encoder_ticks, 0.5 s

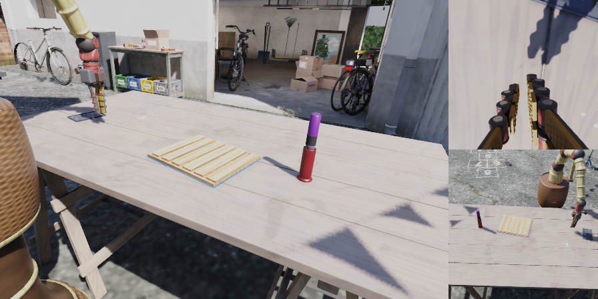R joints -14 29 35 84 -4 32 101, 602 133 76, 0 -4 -100, 99 11 0, 11. Torso joints 255. Base. Camera -214 -897 437, 82 40 -41, 45 -89 4
1888,2378,2442,3005,2003,2416,3195,11,255,0,0,2048

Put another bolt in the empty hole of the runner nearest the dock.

1782,2478,2395,2883,2011,2493,3447,11,255,0,0,2048
